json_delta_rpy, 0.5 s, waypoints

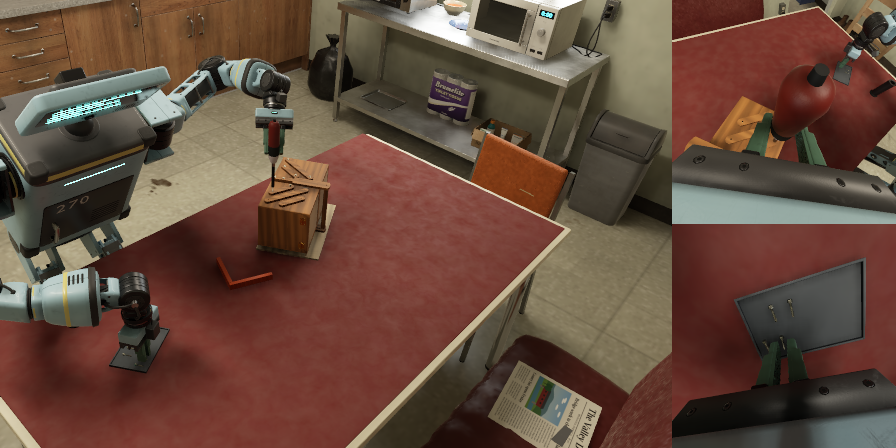R 541 -127 22, 1 0 -100, -50 86 0, 11. L 374 450 323, 53 -49 -69, -68 -73 0, 33. Base. Camera 1482 -586 1174, -51 63 -59, 73 68 8

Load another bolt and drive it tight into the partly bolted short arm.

{"right": {"position": {"x": 0.0, "y": 0.0, "z": -2.0}, "rotation": {"roll": -0.1, "pitch": 0.0, "yaw": -0.1}}, "left": {"position": {"x": -1.5, "y": -1.4, "z": 0.0}, "rotation": {"roll": 0.1, "pitch": -0.1, "yaw": -0.2}, "grip": 0.21}, "base": {"forward": -1.0, "left": 0.0, "turn_left": 0.0}}
